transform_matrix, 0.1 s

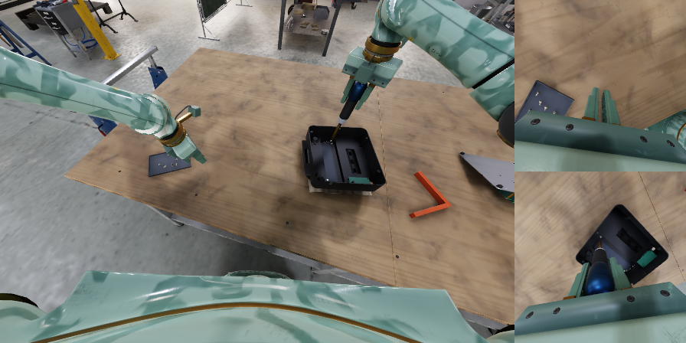R 615 -252 213, 0 0 -100, -62 -79 0, 35. L 488 201 79, 14 -25 -96, -78 -62 5, 8. Base. Head 3 58. Camera 165 3 528, 53 2 -85, 5 -100 0
right matrix: 0.788 -0.615 0.002 0.615 -0.615 -0.788 -0.002 -0.252 0.003 0.000 -1.000 0.213; gripper: 0.035
left matrix: 0.607 -0.782 0.145 0.488 -0.742 -0.622 -0.252 0.201 0.287 0.045 -0.957 0.079; gripper: 0.008
base: 0.000 0.000 0.000
head: 0.046 1.011

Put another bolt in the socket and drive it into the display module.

right matrix: 0.788 -0.615 0.001 0.614 -0.615 -0.788 -0.002 -0.252 0.002 0.001 -1.000 0.216; gripper: 0.025
left matrix: 0.631 -0.775 0.026 0.487 -0.771 -0.631 -0.089 0.257 0.085 0.036 -0.996 0.080; gripper: 0.009
